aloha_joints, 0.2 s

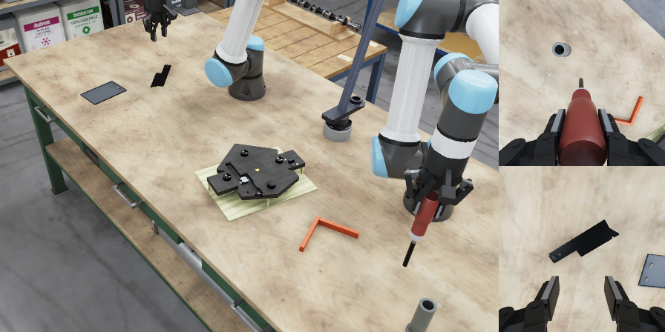R joints -78 -18 128 110 90 0, 261 -720 191, 0 0 -100, 98 21 0, 50. L joints -40 -16 105 91 89 -4, 441 560 342, 4 1 -100, 59 -81 2, 36. Camera 1241 849 1063, -53 -55 -64, -74 67 4
[-0.698, -0.288, 1.839, 1.588, 1.556, -0.066, 0.42, -1.358, -0.319, 2.242, 1.923, 1.571, 0.002, 0.59]

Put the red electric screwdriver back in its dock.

[-0.761, -0.213, 1.782, 1.606, 1.557, -0.042, 0.31, -1.358, -0.319, 2.242, 1.923, 1.572, 0.002, 0.59]
